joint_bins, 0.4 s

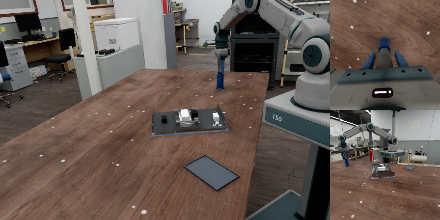R joints 105 60 -2 59 3 61 -77, -121 -649 115, 0 0 -100, -51 -86 0, 56. Torso joints 525. Base. Camera 864 394 497, -45 -80 -40, -85 52 -7

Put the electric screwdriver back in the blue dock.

128 123 128 128 128 132 128 130 128 128 128 128
